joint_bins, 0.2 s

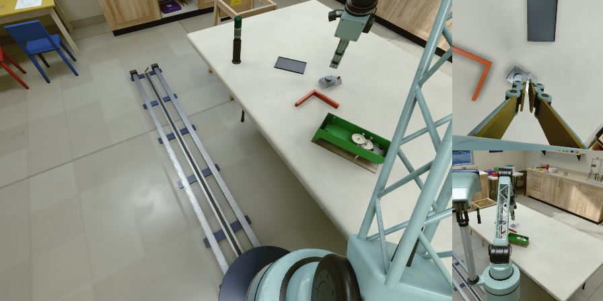R joints 12 40 96 -11 31 -66, 888 -222 113, 21 -14 -97, 86 -45 25, 6. Torso joints 7. Base. Head 2 57. Camera 50 213 663, 55 2 -84, 4 -100 0

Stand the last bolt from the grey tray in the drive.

144 129 129 181 132 106 9 128 128 128 128 128 128
